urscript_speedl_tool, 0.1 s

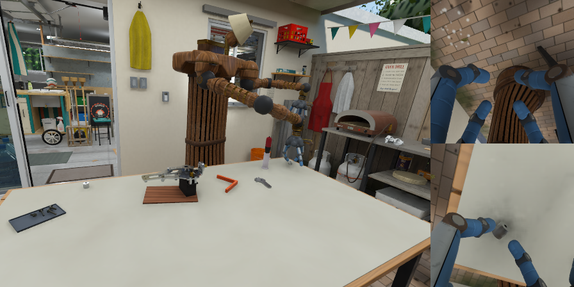R 593 494 1455, 0 100 0, -100 0 -7, 37, tips 0 -29 178, 146 0 157, 0 28 178, -146 0 158. L 739 265 1894, -10 99 9, 77 14 -62, 61, tips 0 40 179, 41 0 179, 0 -40 179, -41 0 179. Base. Camera 540, 2 27 96, 100 -7 0

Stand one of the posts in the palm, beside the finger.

speedl(in_tool([0.001, 0.007, 0.053, 0.00, 0.00, 0.00]), a=5) # right
rq_move(206) # right
set_thumb([0.000, 0.000, 0.000]) # right
set_index([0.000, 0.000, 0.000]) # right
set_middle([0.000, 0.000, 0.000]) # right
set_ring([0.000, 0.000, 0.000]) # right
speedl(in_tool([0.000, 0.000, 0.000, 0.00, 0.00, 0.00]), a=5) # left
rq_move(176) # left
set_thumb([0.000, 0.000, 0.000]) # left
set_index([0.000, 0.000, 0.000]) # left
set_middle([0.000, 0.000, 0.000]) # left
set_ring([0.000, 0.000, 0.000]) # left
set_base([0.000, 0.000, 0.00])
